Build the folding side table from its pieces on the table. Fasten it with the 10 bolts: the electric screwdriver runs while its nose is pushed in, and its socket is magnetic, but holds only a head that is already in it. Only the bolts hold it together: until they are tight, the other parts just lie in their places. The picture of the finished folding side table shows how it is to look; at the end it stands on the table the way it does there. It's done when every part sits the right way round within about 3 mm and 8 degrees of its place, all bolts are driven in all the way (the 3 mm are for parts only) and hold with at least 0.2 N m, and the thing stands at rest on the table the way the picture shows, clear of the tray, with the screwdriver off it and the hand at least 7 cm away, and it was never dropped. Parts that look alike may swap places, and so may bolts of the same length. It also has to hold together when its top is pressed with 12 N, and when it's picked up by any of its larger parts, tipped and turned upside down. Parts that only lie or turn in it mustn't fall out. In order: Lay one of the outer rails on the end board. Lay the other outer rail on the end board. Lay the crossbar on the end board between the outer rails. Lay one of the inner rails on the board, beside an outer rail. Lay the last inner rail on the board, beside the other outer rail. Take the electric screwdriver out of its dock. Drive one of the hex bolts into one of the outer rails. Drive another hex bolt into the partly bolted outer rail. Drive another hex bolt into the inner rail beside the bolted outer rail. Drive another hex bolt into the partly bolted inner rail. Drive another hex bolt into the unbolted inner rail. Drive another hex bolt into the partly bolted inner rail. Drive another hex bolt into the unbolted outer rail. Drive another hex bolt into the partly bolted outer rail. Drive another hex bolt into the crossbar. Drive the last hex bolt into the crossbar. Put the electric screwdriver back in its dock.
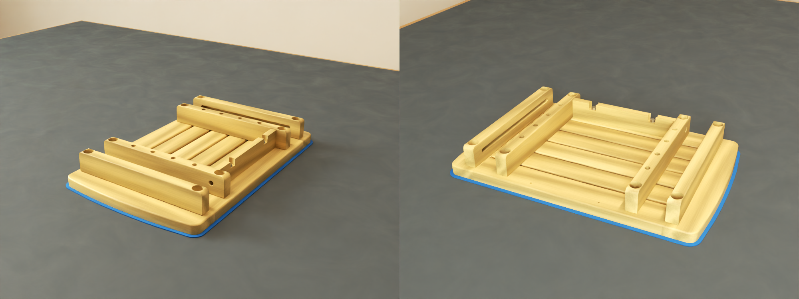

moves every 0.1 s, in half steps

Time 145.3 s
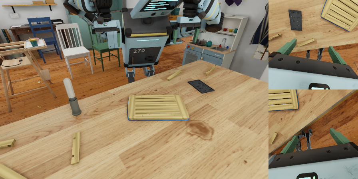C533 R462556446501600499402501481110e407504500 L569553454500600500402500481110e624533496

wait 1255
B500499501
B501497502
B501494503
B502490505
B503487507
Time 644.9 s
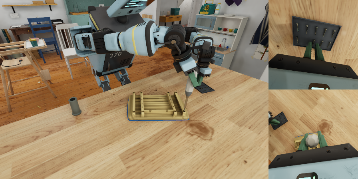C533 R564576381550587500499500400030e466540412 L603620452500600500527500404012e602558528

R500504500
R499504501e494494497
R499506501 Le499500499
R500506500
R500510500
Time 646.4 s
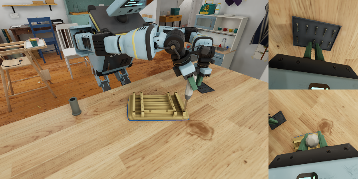C533 R564580380550587500499500400030e466542411 L603620452500600500527500404012e602558528

R499504501
R499504499
hold
R501502501
hold
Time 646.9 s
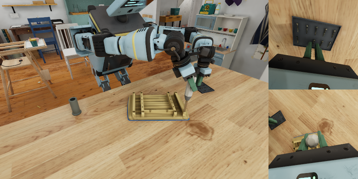C533 R564581380550587500499500400030e466543411 L603620452500600500527500404012e602558528

R499500501
R496498502
hold
R499498499
hold
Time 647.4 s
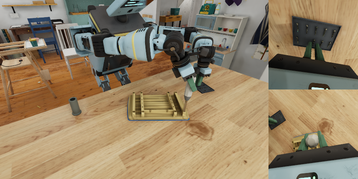C533 R563581380550587500499500400030e465543410 L603620452500600500527500404012e602558528

R501500499
R501500501
hold
R500498503
R496498502
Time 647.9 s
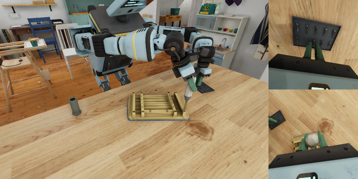C533 R564582381550587499499500400030e465543410 L603620452500600500527500404012e602558528

R497498500
R499498499
hold
R501500501
hold
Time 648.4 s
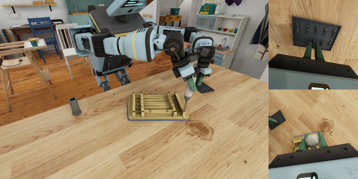C533 R563582381550587499499500400030e465543410 L602620452500600500527500404012e602558528

R500498500
hold
hold
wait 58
R500500500 L500502500500502500500
L500504500500504500500
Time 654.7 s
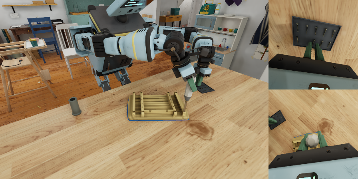C533 R564582380550587500499500400030e466543410 L603621452500600500527500404012e602558528

R500502503 L500506500500504500500
L500510500
R500506500e496496499 L501512501
R499508499 L503512500
R499510499 L501510499
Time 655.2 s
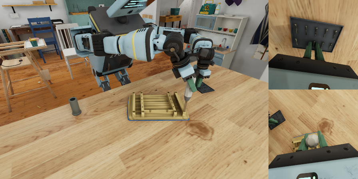C533 R563582381550587499499500400030e465542410 L603623452500600500525500403012e602560528

L501506496
R500510500500500500500 L501508499
R500510500 L500504500
hold
R501510499
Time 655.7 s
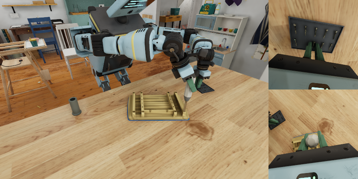C533 R563582381551586499499500400030e464542410 L603624452500600500525500403012e602561528

hold
R503510500
hold
R501512499
R501512499
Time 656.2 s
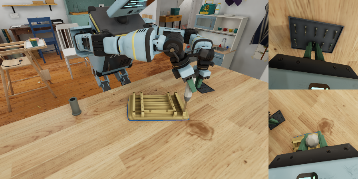C533 R563583380550586499499500400030e465543410 L603624452500600500525500403012e602561528

hold
hold
hold
R501512499
hold
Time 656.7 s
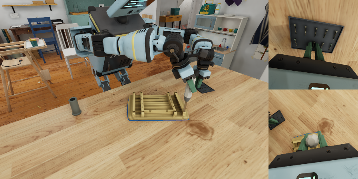C533 R563583380550586499499500400030e465543410 L603624452500600500525500403012e602561528

R500510500
R500510500
R501512499
hold
hold
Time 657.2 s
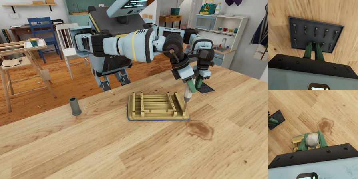C533 R563583380550586499499500400030e465543410 L603624452500600500525500403012e602561528

hold
hold
hold
R501512501
hold
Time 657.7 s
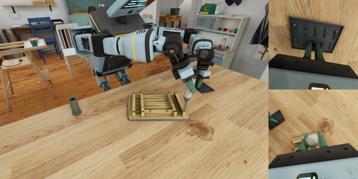C533 R563583381550586499499500400030e465543410 L603624452500600500525500403012e602561528

hold
R501512499
hold
hold
hold
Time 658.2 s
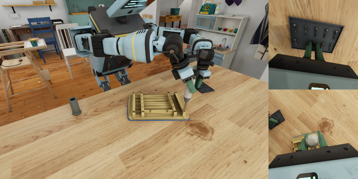C533 R563584381550586499499500400030e464543410 L603624452500600500525500403012e602561528

hold
hold
R500512500
hold
R501512499
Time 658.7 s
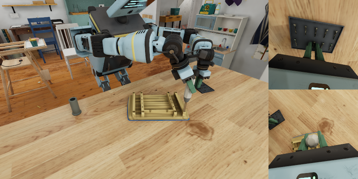C533 R563584381551586499499500400030e464543409 L603624452500600500525500403012e602561528

hold
hold
R501512499
hold
hold
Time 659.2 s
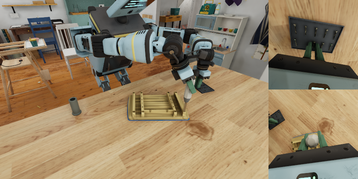C533 R563584380551586499499500400030e464543409 L603624452500600500525500403012e602561528

hold
hold
hold
hold
hold
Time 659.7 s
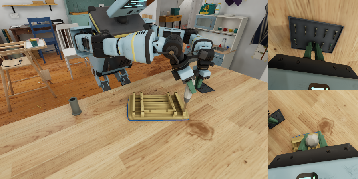C533 R563584380551586500500500400030e465544409 L603624452500600500525500403012e602561528

hold
hold
hold
hold
hold
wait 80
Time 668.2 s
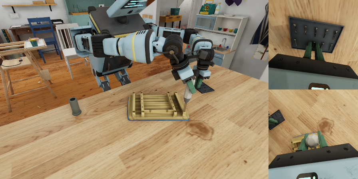C533 R563584380551586499499500400030e464543409 L603624452500600500525500403012e602561528

hold
hold
hold
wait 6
R501508499 L501502499500500500488
R501504499
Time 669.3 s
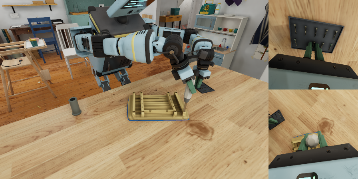C533 R563584380551586499499500400030e464543409 L603624452500600500525500403004e602561528

R500496500
R500488500
R503476506 L500496500
R506454517 L500486500
R512444536500502500500 L499470499500502497500
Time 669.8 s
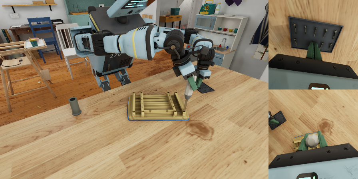C533 R564579382550587499499500400030e465541411 L603623451500600500525500403002e602560528

R518442553500504500500 L491456495500504492500
R521442562 L484456488497508483500
R523442566500502500500 L480468484497512475500
R524442567500504500500e516458529 L474480481496512469500
R524442567 L471484481495514468500
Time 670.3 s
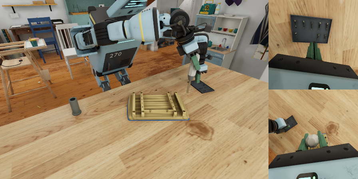C533 R570563399550587498496500400030e469531416 L598614448519598497516494402002e601555525

R523440566500502500500 L473486482495514468500
R521440565501504499500 L473486482496514466500
R521450562 L473484482495514465500
R518470553500502500500 L471484481493514466500
R514494538 L473482479495514468500
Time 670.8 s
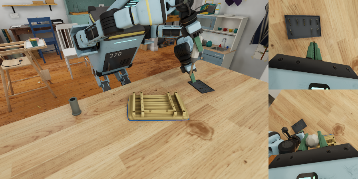C533 R576550416550587497493500400030e475523426 L591609443548587487499486401002e598552518

R508512518 L473484479496514466500
R500522506 L470484480496514466500
R497516500e493500493 L468482478495514468500
R499508501 L468482478495514468500
L467482480495514468500e470482453
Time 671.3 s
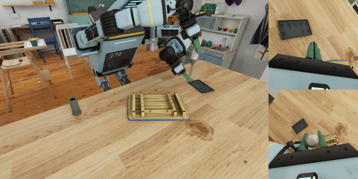C533 R577554418550586497493500400030e474524425 L582605437570567476481485403002e593549507

R500500500e499498499 L465482478495514468500e462464450
L467480480496514466500e453452447
L468476478495514465500e448452448
L468486481496514466500e446464449
L468482478495514468500e444468452
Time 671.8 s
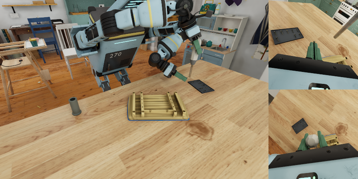C533 R577555418550587497493500400030e474524425 L573600431584540463464490407002e580539493

L465478478495514468500
L465484478496514466500e437478456
L475478474495514468500
L492480470496512472500e458488474
L520488467495508482500
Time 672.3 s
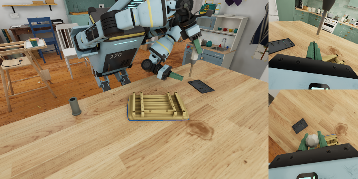C533 R577554418550586497493500400030e474524426 L567594424586512450450499413002e565533482

L536502468498504490500
L532506475
L521500484
hold
hold
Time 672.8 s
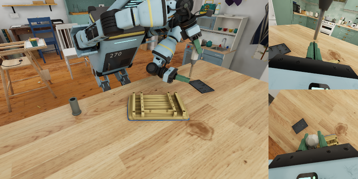C533 R577554418550586497493500400030e474524425 L574594418586507449449501414002e565534482

hold
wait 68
R499500499
R499502499
R499506499
R500506500
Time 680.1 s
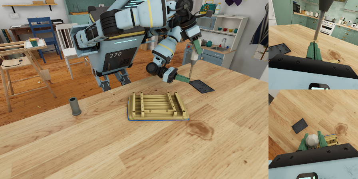C533 R577555418550587497493500400030e474524425 L573594418586508449449501414002e565533482

R500506500
R500504500
R500502500
hold
R499500501
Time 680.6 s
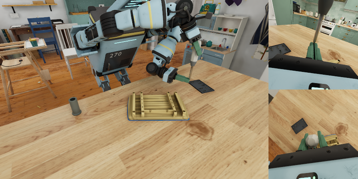C533 R577556418550587497493500400030e474525424 L573594418586508449449501414002e565533482

hold
hold
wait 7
R500500500
R500506500
R501512501
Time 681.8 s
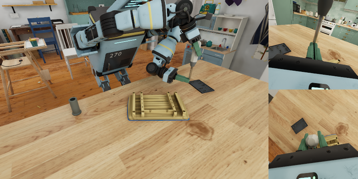C533 R577557418550587497493500400030e474525424 L573594418586508449449501414002e565534482

R501514501
R501514501
R500510500
R500504500
R500496500
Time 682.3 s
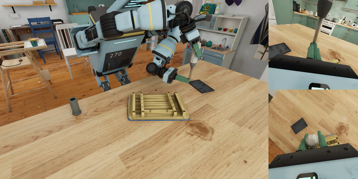C533 R577558418550586497493500400030e474526424 L573594418586508449449501414000e565534482

R499492501
hold
R499498501
hold
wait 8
R500498500
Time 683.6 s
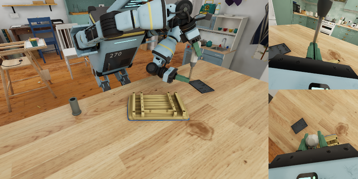C533 R577557418550586497493500400030e474525424 L573594418586508449449501414002e565534482

hold
hold
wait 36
L500500500500500500514
R499496501 L500500500500500500508
hold
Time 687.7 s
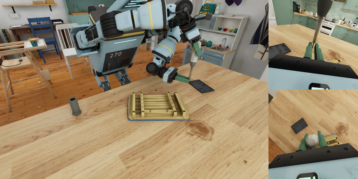C533 R577557418550586497493500400030e474525424 L574594418586508449449501414010e565534482

hold
R500498500 L497500503
L489500506
L481498515500500503500
L474498530500498506500
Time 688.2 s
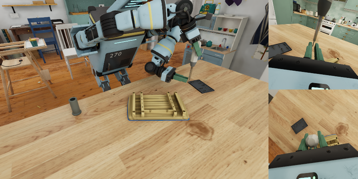C533 R577557418550587497493500400030e474525424 L571594421586509449449500414010e565533482

L485498539502494513500
L521502539503490523500
R497500500 L550504537504488528500
R490508502 L560508538505486532500
R475518503 L559508539505486532500
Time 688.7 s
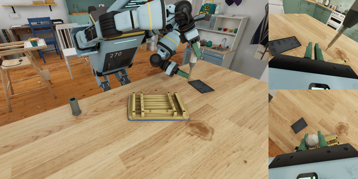C533 R575558419550586497493500400030e473525423 L580595432586532459459492409010e576530492

R456530505 L559506537505486532500
R446540507 L557506532505486532504
R446550507e447502460 L555506530505488532500e553506572
R456550508 L553506528505488532500e553520572
R476540505 L547508528505486532497
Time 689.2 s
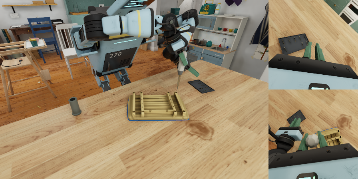C533 R563570420551586496493500400030e460526412 L595597440576559471475486404014e591530512

R492530500 L540510524505486532500
R497522500 L533514520505486532500
R500510500 L530512518504486531500
L524514515504486531500
L520516511505486532500
